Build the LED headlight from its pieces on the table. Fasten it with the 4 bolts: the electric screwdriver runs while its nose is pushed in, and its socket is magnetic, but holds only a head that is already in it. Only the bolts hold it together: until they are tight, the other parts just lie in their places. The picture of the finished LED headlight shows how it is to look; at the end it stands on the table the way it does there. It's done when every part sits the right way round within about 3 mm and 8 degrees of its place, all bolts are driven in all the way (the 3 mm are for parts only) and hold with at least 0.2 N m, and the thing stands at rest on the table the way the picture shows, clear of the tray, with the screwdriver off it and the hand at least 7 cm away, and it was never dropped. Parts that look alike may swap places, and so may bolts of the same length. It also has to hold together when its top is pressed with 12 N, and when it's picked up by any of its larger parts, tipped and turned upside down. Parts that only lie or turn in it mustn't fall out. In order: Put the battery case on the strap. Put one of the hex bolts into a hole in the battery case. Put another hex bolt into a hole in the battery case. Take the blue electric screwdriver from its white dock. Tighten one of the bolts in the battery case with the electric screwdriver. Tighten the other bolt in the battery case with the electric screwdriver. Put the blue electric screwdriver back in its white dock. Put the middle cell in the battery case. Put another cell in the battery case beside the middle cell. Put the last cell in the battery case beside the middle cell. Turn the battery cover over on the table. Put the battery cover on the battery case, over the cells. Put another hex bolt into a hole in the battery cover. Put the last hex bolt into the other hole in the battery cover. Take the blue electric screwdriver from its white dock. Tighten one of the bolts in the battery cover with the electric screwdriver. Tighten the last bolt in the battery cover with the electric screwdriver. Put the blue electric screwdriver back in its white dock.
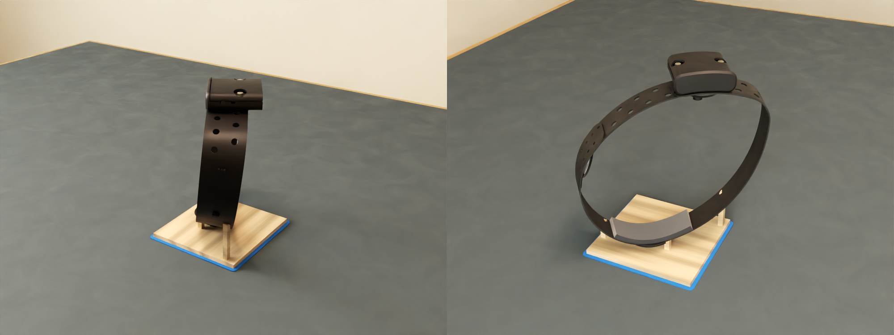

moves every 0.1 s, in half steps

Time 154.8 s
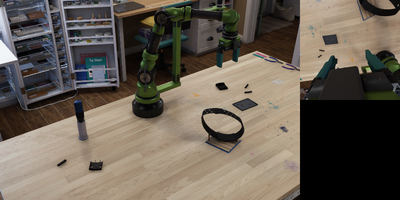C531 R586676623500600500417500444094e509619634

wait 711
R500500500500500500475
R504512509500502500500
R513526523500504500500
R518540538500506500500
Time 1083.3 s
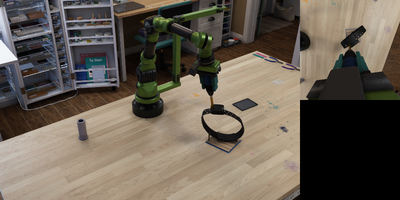C531 R555672557521596517583491444038e499621612

R479506484518502478500
R483504488514500482500
R489498492509500487500
R493494495505500493500
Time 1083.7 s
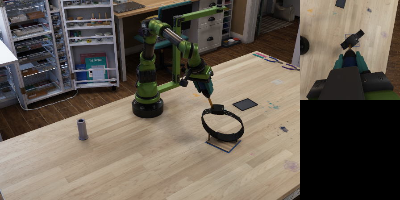C531 R551674554535590527581486443038e496622608

R496492497503500496500
R496492497
R499494498
hold
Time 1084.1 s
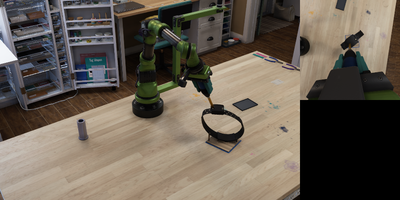C531 R551672554536589528580485442038e496622607

hold
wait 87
R500496500
R502488499501500502500
R509478500499500503500
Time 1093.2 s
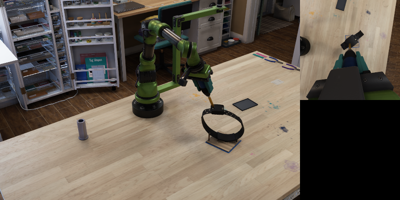C531 R551671554536589528581486442038e496623607

R524476504494500510500
R540476510490500516500
R553482514484500521500
R560490518479498526500
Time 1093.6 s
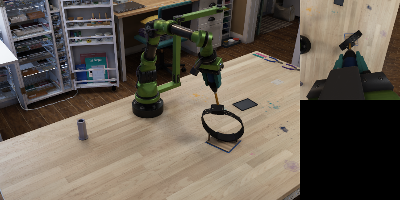C531 R561667556523595519582492444038e501623607

R559494521475498527500
R552498520475500527500
R538500515480502523500
R523500511485502519500
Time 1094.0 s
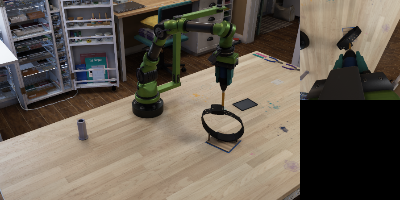C531 R571667560503600503583499444038e510625608

R510498506492500511500
hold
R500498500
hold
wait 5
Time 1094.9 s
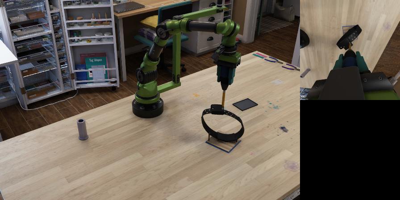C531 R571667560500600501583500445038e512626608

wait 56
R501500502498500501500
R501506502
R499508503
R499506503499500498500
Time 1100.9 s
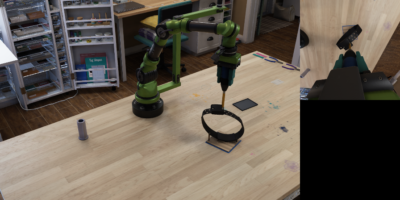C531 R571668561500600500583500445038e512625609

R501504502
hold
hold
hold
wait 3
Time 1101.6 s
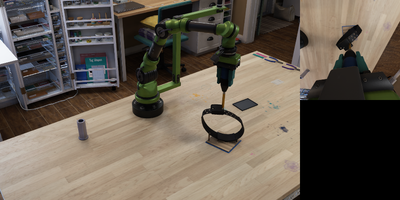C531 R572669561501600500583499445038e512625609

R499502498
R499504498502500499500
R499504498
R499504498
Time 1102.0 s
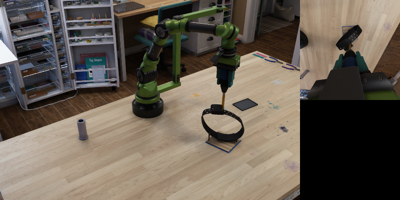C531 R571670561501600501583499445038e511625609

R499506498
R500508500
R500510500
hold
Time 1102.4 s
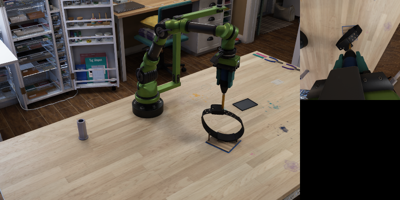C531 R571671560501600500583499445038e511625609

R500510500
hold
hold
hold
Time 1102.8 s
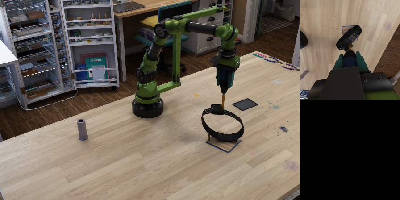C531 R571671561501600500583499445038e511625609

R500508500
hold
R501508497
hold
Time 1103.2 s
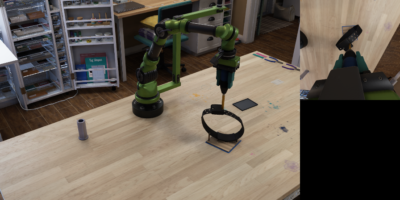C531 R571671560501600501583499445038e511625609

hold
R500508500
hold
hold
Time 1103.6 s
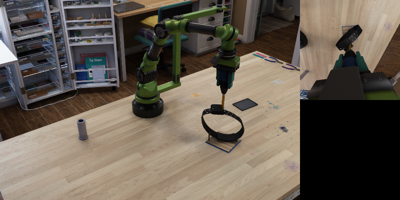C531 R571672560501600500583499445038e511625609

hold
hold
R500508500
hold
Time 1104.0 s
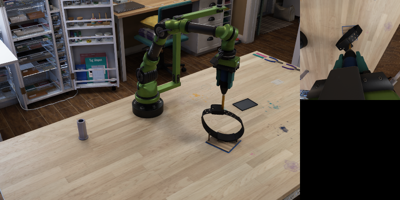C531 R571672560501600500583499445038e511625609

hold
hold
hold
hold
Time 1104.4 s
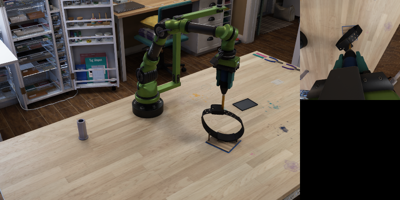C531 R571672561501600500583499445038e511625609

R502508499
hold
hold
hold
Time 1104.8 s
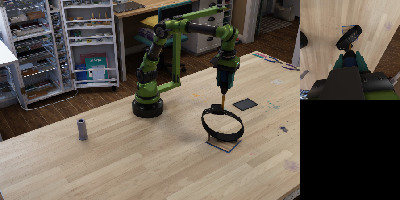C531 R571672560501600500583499445038e511625609

R500508500
hold
hold
hold
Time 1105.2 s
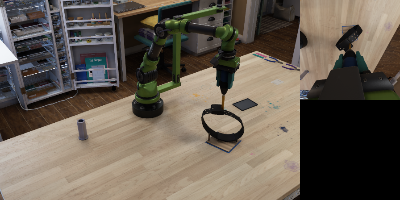C531 R571672561501600500583499445038e511625609

hold
hold
hold
hold
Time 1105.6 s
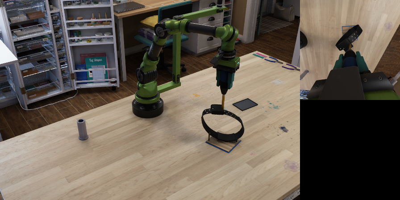C531 R571672561501600500583499445038e511625609

R499508498
hold
hold
hold
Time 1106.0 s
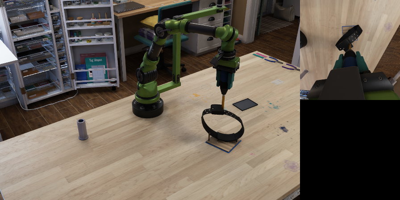C531 R571672560501600500584499446038e511625609

hold
hold
hold
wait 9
R500504500
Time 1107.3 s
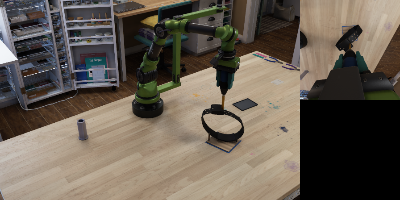C531 R571672560501600500583499445038e511625609

R500502500
R500500500
hold
R500502500
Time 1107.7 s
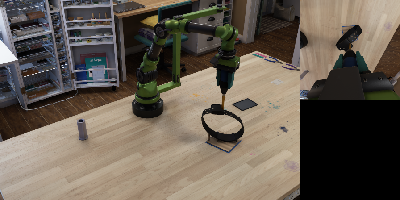C531 R571672561501600500583499445038e511625609

hold
R500506500
R500508500
R499508498
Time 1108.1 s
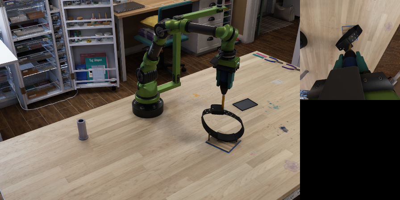C531 R571672561501600500584499445038e511625609

R499508498
R499508498
hold
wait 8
R500506500
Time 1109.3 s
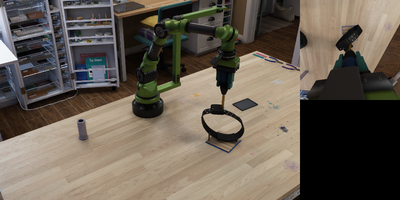C531 R571672560501600500583499445038e511625609

R502504499
R503502501499500503500
R505502502498500505500
R507502505495500509500
